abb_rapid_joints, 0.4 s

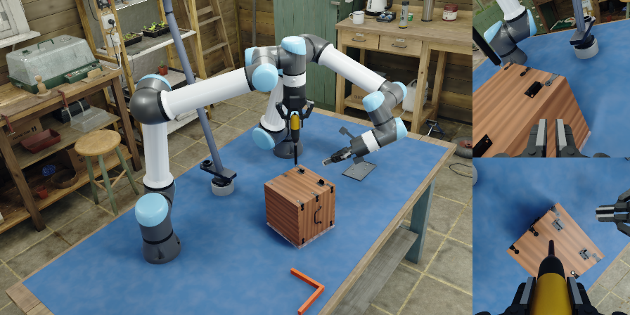R joints 40 8 69 76 90 96, 382 29 436, -1 -1 -100, 83 56 -1, 29. L joints 0 19 92 54 55 -6, 451 148 232, -70 -57 -44, -43 82 -38, 8. Camera 1166 -1089 1183, -59 60 -54, 75 65 -10
T_ROB_R: MoveAbsJ [40.4,7.6,68.7,76.0,90.1,96.0], vmax, fine, tool0;
T_ROB_R: g_MoveTo 29.4;
T_ROB_L: MoveAbsJ [0.1,19.3,92.1,53.7,55.2,-5.6], vmax, fine, tool0;
T_ROB_L: g_MoveTo 8.0;

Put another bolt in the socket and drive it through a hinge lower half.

T_ROB_R: MoveAbsJ [41.4,1.6,80.9,82.2,90.2,96.9], vmax, fine, tool0;
T_ROB_R: g_MoveTo 19.6;
T_ROB_L: MoveAbsJ [-6.3,11.4,102.4,70.5,66.1,-32.8], vmax, fine, tool0;
T_ROB_L: g_MoveTo 9.0;
